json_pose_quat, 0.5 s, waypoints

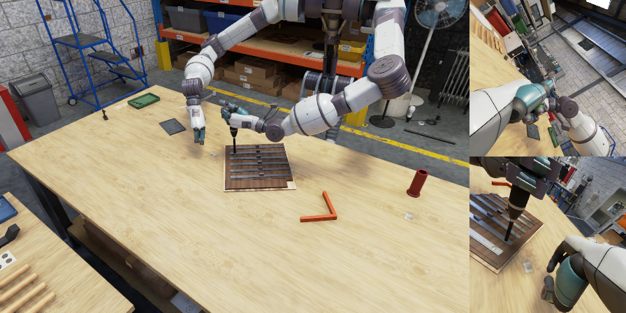R 645 -390 60, 1 0 -100, 84 54 0, 0, tips 24 43 133, 27 73 135, 9 54 93. L 557 -290 221, -55 -83 8, -83 56 -1, 0, tips 85 -117 98, 31 -57 97, 7 -51 90. Base. Camera 1591 313 844, -70 -39 -60, -47 88 -3
{"right": {"position": [0.645, -0.390, 0.060], "rotation": [0.002, 0.479, 0.878, 0.001], "gripper": 0.000, "thumb": [0.024, 0.043, 0.133], "index": [0.027, 0.073, 0.135], "middle": [0.009, 0.054, 0.093]}, "left": {"position": [0.557, -0.290, 0.221], "rotation": [0.646, 0.316, -0.601, 0.350], "gripper": 0.000, "thumb": [0.085, -0.117, 0.098], "index": [0.031, -0.057, 0.097], "middle": [0.007, -0.051, 0.090]}, "base": [0.000, 0.000, 0.000]}

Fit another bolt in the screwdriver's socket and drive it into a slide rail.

{"right": {"position": [0.644, -0.390, 0.061], "rotation": [-0.002, 0.482, 0.876, 0.000]}, "left": {"position": [0.558, -0.288, 0.222], "rotation": [0.650, 0.315, -0.596, 0.351], "thumb": [0.083, -0.117, 0.098], "index": [0.031, -0.057, 0.094], "middle": [0.007, -0.052, 0.086]}, "base": [0.001, 0.000, 0.000]}
